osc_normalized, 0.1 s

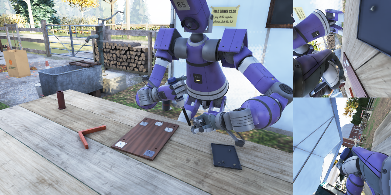R 475 133 288, -55 72 42, 81 57 9, 0, tips 35 64 103, 20 38 68, 5 37 67, -9 34 62. L 480 152 77, 38 -80 -47, 92 38 9, 0, tips 18 -41 106, 20 -54 107, 6 -45 64, -10 -42 56. Base. Camera 1186 430 498, -77 -54 -35, -58 82 0

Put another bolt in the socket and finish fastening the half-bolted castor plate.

[0.000, 0.000, 0.000, 0.000, 0.000, 0.000, 1.00, 0.000, 0.000, 0.000, 0.000, 0.000, 0.000, 0.000, 0.000, 0.000, 0.000, 0.000, 0.000, 0.004, 0.000, 0.009, 0.000, 0.000, 0.000, 1.00, 0.000, 0.000, 0.000, 0.000, 0.000, 0.000, 0.000, 0.000, 0.000, 0.000, 0.000, 0.000, 0.000, 0.000, 0.000]
